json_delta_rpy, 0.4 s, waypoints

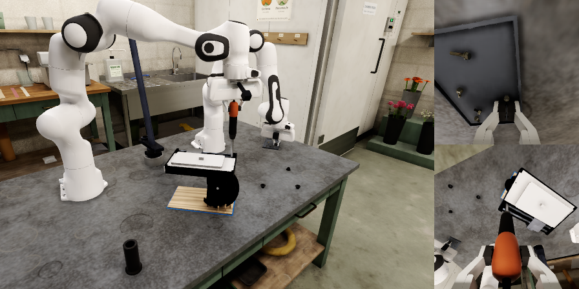R 483 97 391, 0 0 -100, -34 -94 0, 34. L 280 681 17, 2 -6 -100, 93 38 0, 2. Camera 1133 -550 649, -69 60 -41, 65 76 2

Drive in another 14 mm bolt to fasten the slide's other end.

{"right": {"position": {"x": 0.2, "y": -0.1, "z": -3.8}, "rotation": {"roll": 0.1, "pitch": -0.1, "yaw": -0.1}, "grip": 0.30}, "left": {"position": {"x": 0.0, "y": -0.1, "z": 0.0}, "rotation": {"roll": -0.2, "pitch": -0.2, "yaw": 0.9}, "grip": 0.00}}
